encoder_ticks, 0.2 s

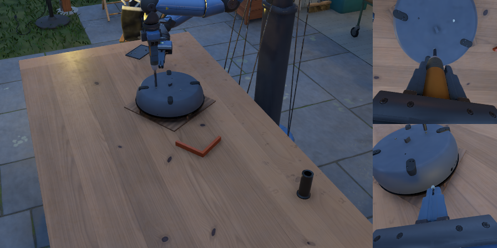R joints 14 -2 66 66 -60 77, 473 -134 854, 49 69 -53, 82 -58 0, 2. L joints -17 33 67 0 -100 0, 601 52 1017, -1 1 -100, 30 95 0, 34. Torso joints 845. Base. Camera 1331 1519 1855, -42 -69 -59, -85 52 -1
2213,2024,2803,2803,1363,2921,2,1850,2424,2805,2048,909,2047,34,845,0,0,2048

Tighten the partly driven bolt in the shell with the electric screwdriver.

2213,2023,2803,2803,1363,2920,0,1848,2422,2801,2047,916,2049,22,845,0,0,2048
